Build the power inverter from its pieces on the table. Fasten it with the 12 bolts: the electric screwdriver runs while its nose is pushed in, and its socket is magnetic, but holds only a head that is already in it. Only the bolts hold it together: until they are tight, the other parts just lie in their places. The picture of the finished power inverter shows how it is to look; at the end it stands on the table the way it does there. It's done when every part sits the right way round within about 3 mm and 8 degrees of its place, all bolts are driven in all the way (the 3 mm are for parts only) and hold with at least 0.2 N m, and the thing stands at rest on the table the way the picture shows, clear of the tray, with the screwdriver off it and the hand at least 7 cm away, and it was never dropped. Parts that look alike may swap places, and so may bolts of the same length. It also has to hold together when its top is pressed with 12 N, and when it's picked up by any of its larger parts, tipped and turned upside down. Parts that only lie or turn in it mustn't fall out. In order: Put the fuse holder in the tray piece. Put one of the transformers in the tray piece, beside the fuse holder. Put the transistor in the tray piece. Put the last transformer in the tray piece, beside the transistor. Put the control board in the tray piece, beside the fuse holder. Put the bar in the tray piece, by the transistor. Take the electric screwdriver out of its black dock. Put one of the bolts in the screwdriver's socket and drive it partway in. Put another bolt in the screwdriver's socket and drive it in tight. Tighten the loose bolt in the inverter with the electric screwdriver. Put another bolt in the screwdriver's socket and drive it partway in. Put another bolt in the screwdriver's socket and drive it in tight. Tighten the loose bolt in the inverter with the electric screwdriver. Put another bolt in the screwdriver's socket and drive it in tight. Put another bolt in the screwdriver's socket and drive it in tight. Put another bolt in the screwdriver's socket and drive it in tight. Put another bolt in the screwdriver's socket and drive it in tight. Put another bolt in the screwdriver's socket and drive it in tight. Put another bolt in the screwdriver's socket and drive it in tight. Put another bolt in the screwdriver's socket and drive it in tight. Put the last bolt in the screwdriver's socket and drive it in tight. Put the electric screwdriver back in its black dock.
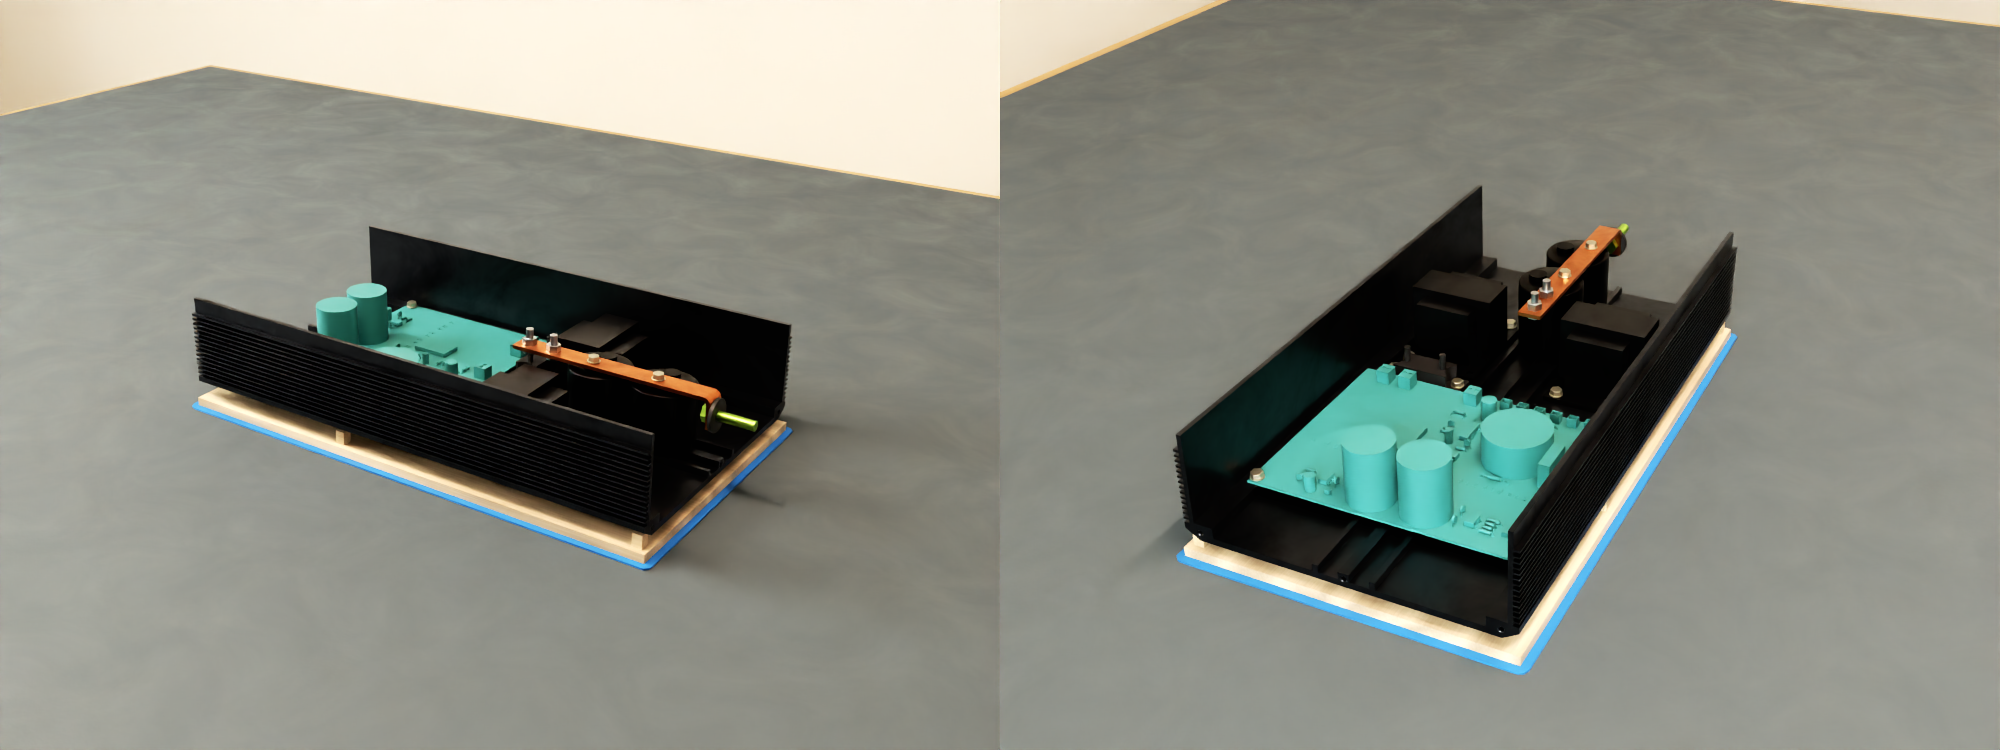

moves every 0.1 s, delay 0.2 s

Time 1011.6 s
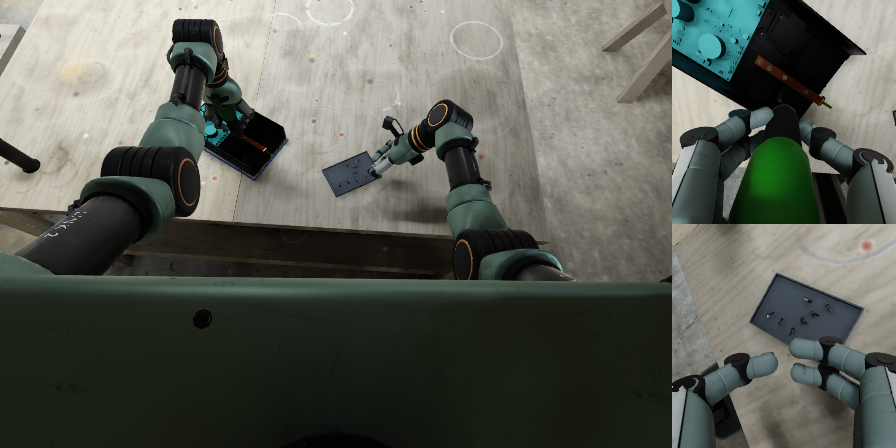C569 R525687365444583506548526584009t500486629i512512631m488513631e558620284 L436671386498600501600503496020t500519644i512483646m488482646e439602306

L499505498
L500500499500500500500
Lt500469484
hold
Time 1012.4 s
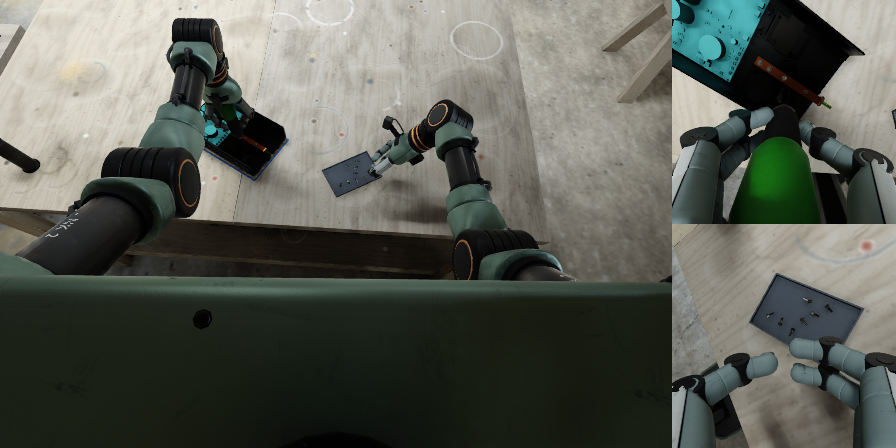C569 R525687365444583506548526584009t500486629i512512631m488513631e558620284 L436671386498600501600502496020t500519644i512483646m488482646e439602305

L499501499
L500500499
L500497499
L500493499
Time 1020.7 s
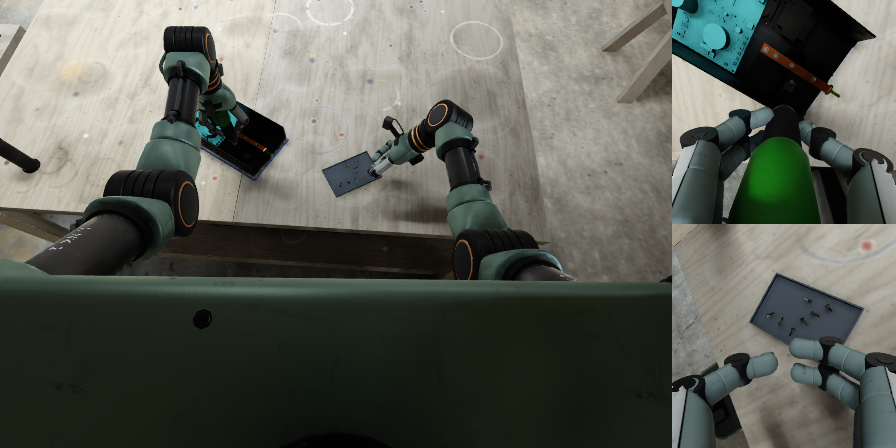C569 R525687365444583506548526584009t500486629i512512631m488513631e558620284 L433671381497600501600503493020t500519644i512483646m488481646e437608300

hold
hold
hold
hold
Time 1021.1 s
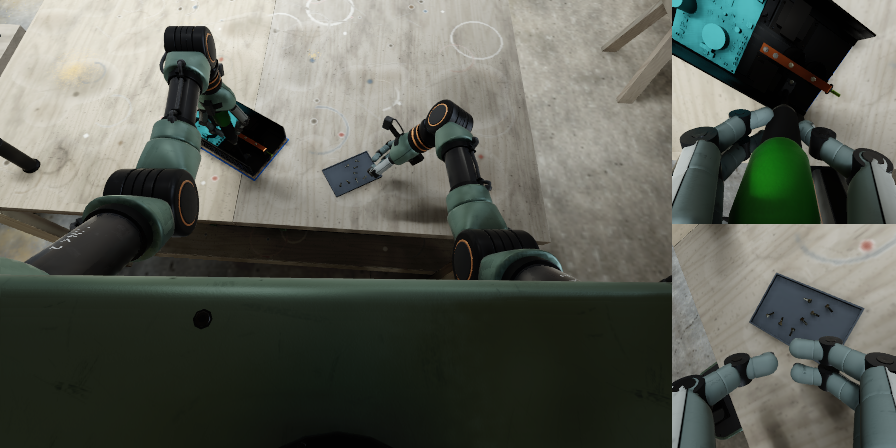C569 R525687365444583506548526584009t500486629i512512631m488513631e558620284 L433671381497600501600503492020t500519644i512483646m488481646e437608300

hold
L500498499500500500500
hold
hold
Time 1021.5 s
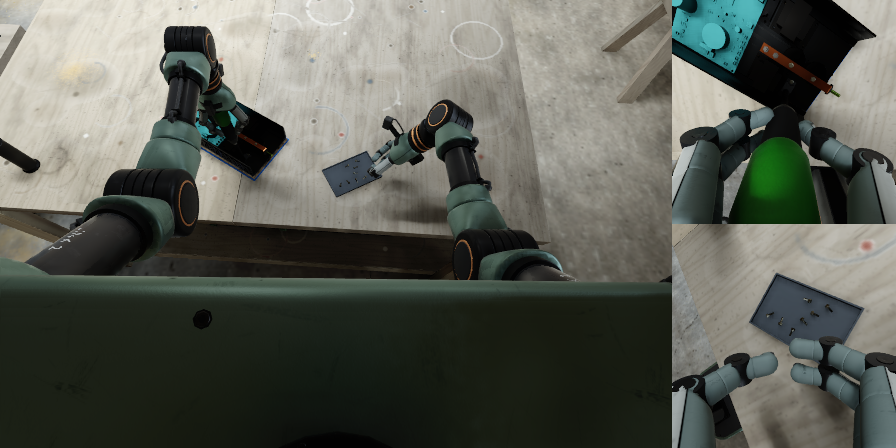C569 R525687365444583506548526584009t500486629i512512631m488513631e558620284 L433671381497600501600503493020t500519644i512483646m488482646e438608300

hold
hold
hold
hold
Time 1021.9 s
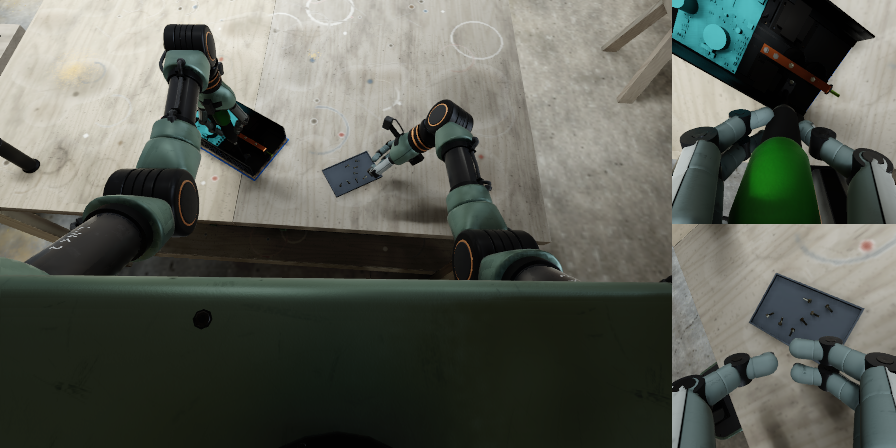C569 R525687365444583506548526584009t500486629i512512631m488513631e558620283 L433670381497600501600503493020t500519644i512483646m488481646e438608300

L500500498
L500499498
L500495499
L500489499
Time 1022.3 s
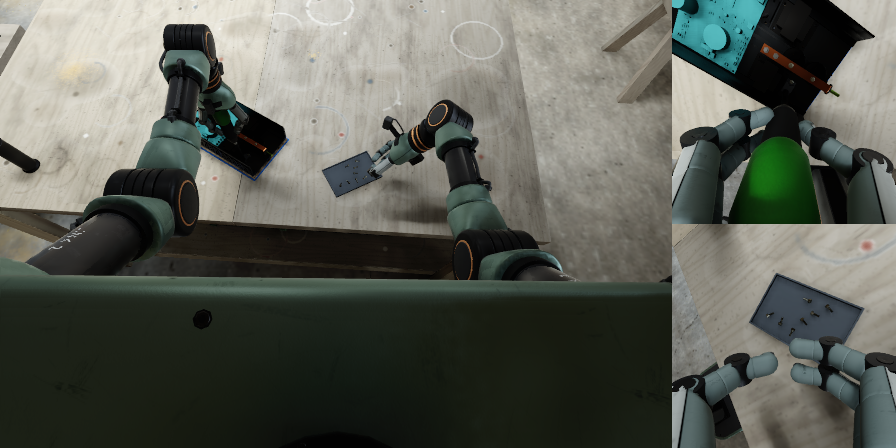C569 R525687365444583506548526584009t500486629i512512631m488513631e558620283 L433670381497600501600503493020t500519644i512483646m488482646e438608300

L501478500
L501471499
L501469498
L501470497
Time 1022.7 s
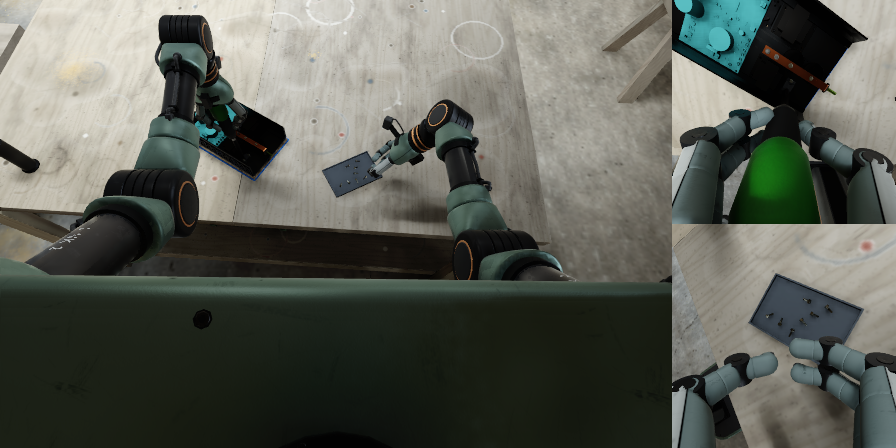C569 R525687365444583506548526584009t500486629i512512631m488513631e559620283 L434663381497600501600503493020t500519644i512483646m488482646e438608300

L501478498
L500487499
L500493499
hold
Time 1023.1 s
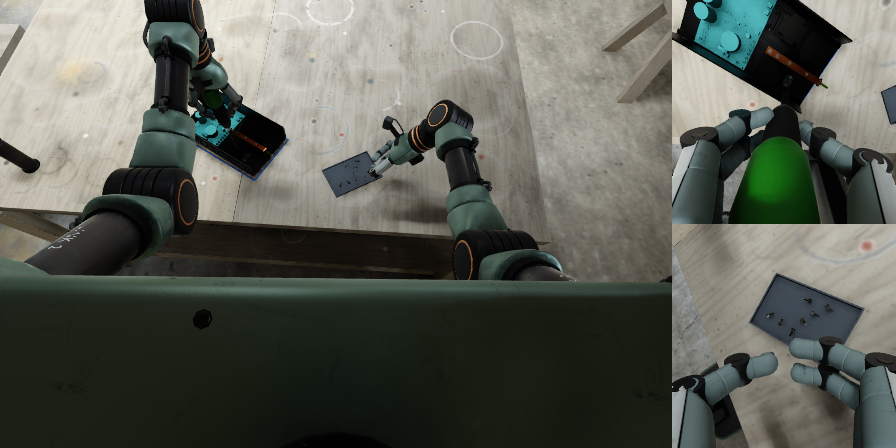C569 R525687365444583506548526584009t500486629i512512631m488513631e558620283 L434654381497600501600503493020t500519644i512483646m488482646e438607300

hold
hold
hold
hold
hold
hold
hold
hold
hold
hold
hold
hold
hold
hold
hold
hold
hold
hold
hold
hold
hold
hold
hold
Lt500470485
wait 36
R501499499t500502500i500498500m500498500 L501497498
R505500499501498498500t500503499i500498499m500498499 L507494496501500497500
R511501499503496495500t500505498i500496498m500497498 L514490495502499493500
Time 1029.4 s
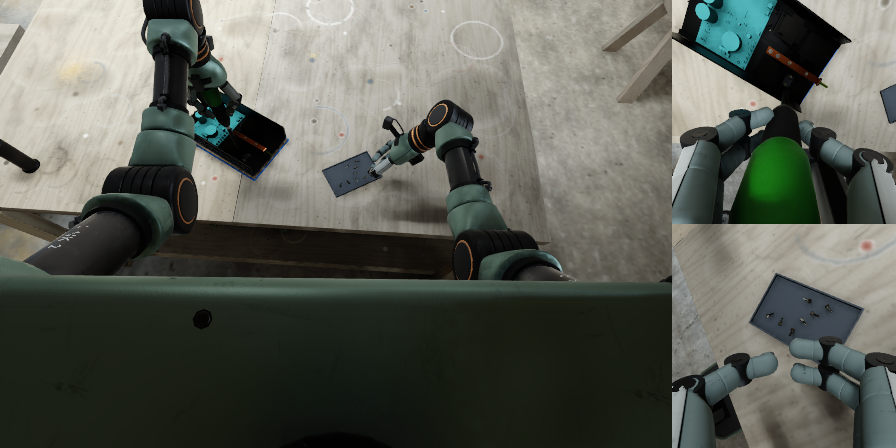C569 R525688365444583506548526584008t500487629i512512631m488512631e559620283 L434654381497600501600503493020t500519644i512483646m488482646e438607300

R521504499505493490500t500501500i500499500m500499500 L524487492503497488500
R530507500506489486500t500499501 L533486489504495483500
R537509501507486483500 L541489487504493480500
R541510503507484480500 L544494487504492478500
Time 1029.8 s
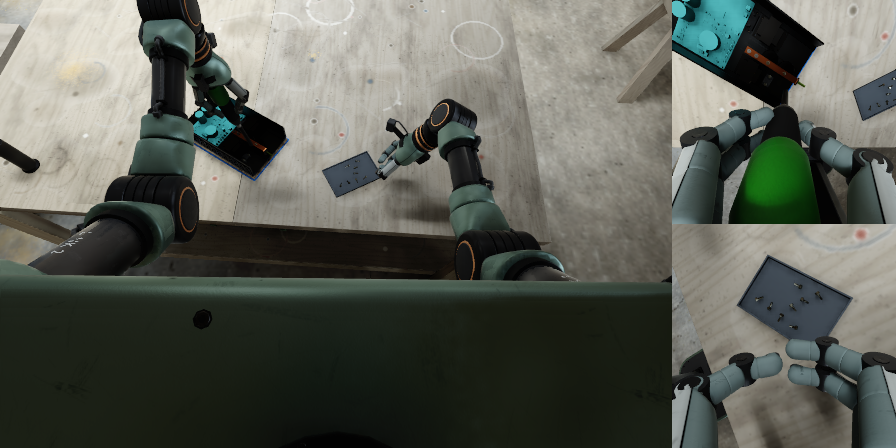C569 R533690365456589506541515590004t500489629i512510630m488510630e560620283 L444650378514599506599486497020t500519644i512483646m488482646e437611296

R542511502506482479500 L544499487503492477500
R541511501505481480500 L543503488501491476500
R541511501504481480500 L542508489500490476500
R541510502503481480500 L540512489499489477500m500527488
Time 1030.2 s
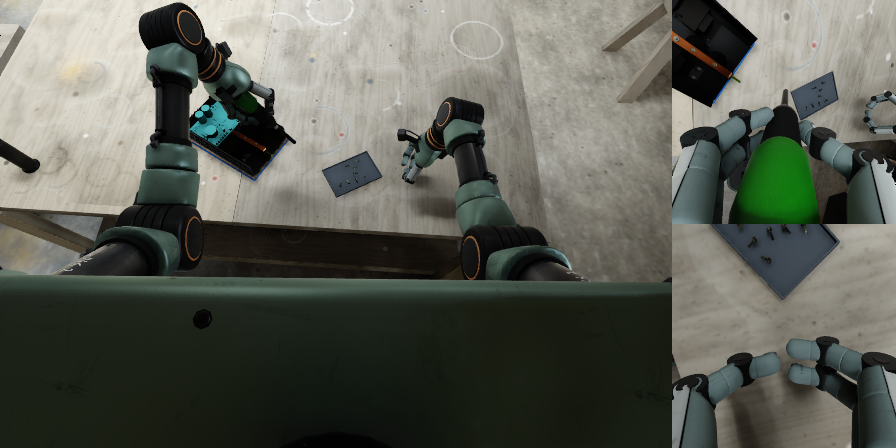C569 R552695367482598506517497598005t500488629i512510631m488511630e562619285 L464650373545588514589454508020t500519644i512483646m488481646e438618288

R538510502503482481500 L541516489498489477500
R531509500502485485500 L540519490498489478500
R521507499500490490500 L535522491497489481500
R512503499500494494500 L530523492497490483500
